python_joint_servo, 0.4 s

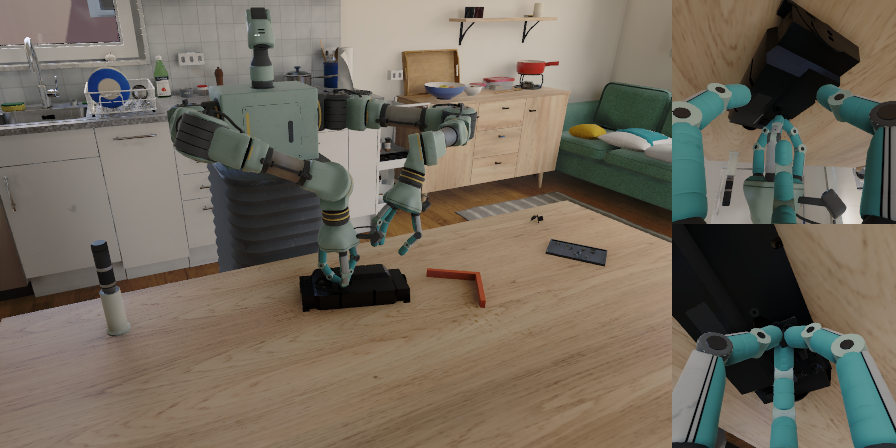R joints 100 8 -115 86 -100 74 -56, 518 20 58, 4 7 -100, 33 -94 -6, 3, tips 0 -10 144, 8 4 144, -8 5 144. L joints 87 50 -90 110 -105 74 82, 493 151 113, 11 -44 -89, 72 65 -23, 65, tips 0 40 147, 35 -20 147, -35 -20 147. Torso joints 281. Base. Camera 1381 -378 625, -83 37 -41, 41 91 -1
right.servo_j([1.741, 0.134, -2.004, 1.494, -1.740, 1.293, -0.977])
right.gripper.move(0.003)
right.move_thumb(0.000, -0.010, 0.144)
right.move_index(0.008, 0.004, 0.144)
right.move_middle(-0.008, 0.005, 0.144)
left.servo_j([1.527, 0.877, -1.573, 1.927, -1.841, 1.291, 1.436])
left.gripper.move(0.065)
left.move_thumb(0.000, 0.040, 0.147)
left.move_index(0.035, -0.020, 0.147)
left.move_middle(-0.035, -0.020, 0.147)
torso.move(0.281)
base.move(0.000, 0.000, 0.000)

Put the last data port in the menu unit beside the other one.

right.servo_j([1.734, 0.135, -2.007, 1.491, -1.743, 1.289, -0.977])
right.gripper.move(0.000)
right.move_thumb(0.001, -0.006, 0.142)
right.move_index(0.004, 0.001, 0.141)
right.move_middle(-0.004, 0.002, 0.141)
left.servo_j([1.527, 0.876, -1.573, 1.925, -1.841, 1.291, 1.436])
